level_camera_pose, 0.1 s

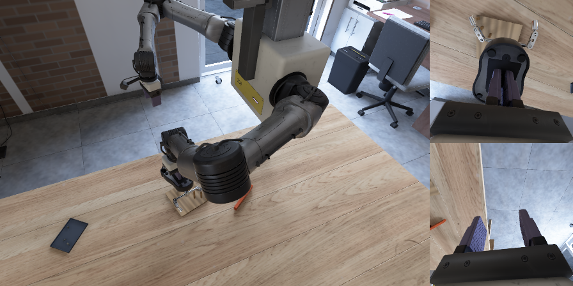R -249 682 880, 0 100 0, -58 0 81, 58. L -113 763 554, 0 100 0, -81 0 -59, 7. Base. Camera 1701, 1 73 68, 100 -2 0
R438670470500600500442500581058 L472691389500600500419500441007 B500500500

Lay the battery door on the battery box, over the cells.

R438671470500600500442500581058 L472691388500600500419500441021
